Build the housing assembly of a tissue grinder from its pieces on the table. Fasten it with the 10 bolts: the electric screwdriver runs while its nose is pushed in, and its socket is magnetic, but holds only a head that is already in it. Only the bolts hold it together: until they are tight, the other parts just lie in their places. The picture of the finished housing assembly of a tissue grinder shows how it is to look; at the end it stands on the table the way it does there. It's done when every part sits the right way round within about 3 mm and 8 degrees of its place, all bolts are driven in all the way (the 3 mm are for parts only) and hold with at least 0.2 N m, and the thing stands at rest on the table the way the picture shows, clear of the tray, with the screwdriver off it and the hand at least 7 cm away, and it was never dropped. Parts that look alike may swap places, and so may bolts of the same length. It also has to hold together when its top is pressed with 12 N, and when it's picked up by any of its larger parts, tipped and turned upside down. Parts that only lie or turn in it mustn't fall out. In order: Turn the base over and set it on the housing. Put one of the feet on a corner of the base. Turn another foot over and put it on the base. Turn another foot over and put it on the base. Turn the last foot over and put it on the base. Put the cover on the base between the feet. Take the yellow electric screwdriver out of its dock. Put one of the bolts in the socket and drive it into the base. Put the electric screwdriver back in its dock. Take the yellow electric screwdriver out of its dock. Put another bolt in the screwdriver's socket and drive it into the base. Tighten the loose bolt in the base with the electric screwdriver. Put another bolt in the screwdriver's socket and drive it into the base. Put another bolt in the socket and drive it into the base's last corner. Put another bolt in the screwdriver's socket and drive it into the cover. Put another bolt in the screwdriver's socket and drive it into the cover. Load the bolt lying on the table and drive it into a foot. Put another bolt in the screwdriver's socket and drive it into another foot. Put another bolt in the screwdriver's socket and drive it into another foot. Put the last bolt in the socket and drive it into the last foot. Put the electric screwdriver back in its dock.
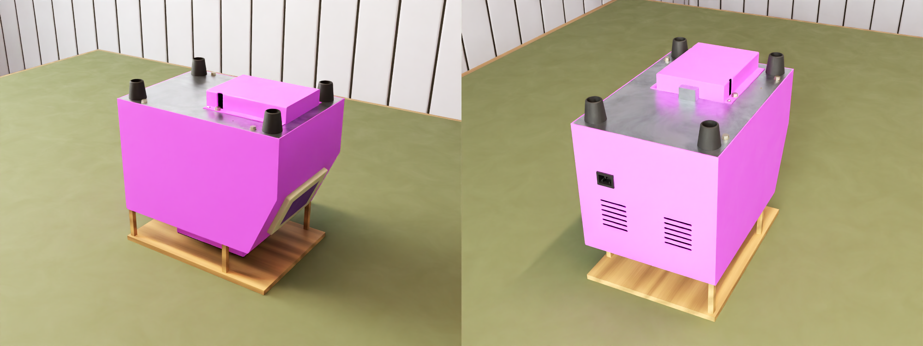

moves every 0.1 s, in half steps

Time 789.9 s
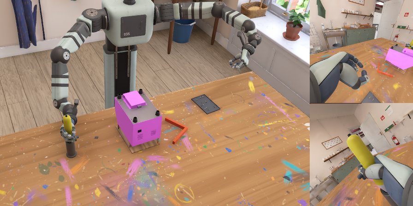C539 R433772515574498432433488427000t515552598i517564606m504535602r490542599e400730607 L610738617423562487483500599004t515473590i515449591m505464562r491466555e601702705

Rt504528479
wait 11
R500498502
R500500502498500500500
R500504502494500501500
R500508500494500501500t503524483i500494499m501491494r500501500
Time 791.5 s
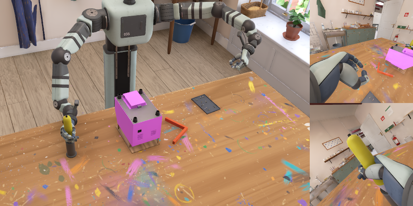C539 R433773515574497432433487427000t515552598i517564606m504535602r490542599e402732607 L610738617423562486483500599004t515473590i515449591m505464562r491466555e601702705

R498504500496500500500t500511494i500498500m501496498r500501500
Rt500499500i500501500m500501500r500499500
Rr500501500
Rt500502499i500501500
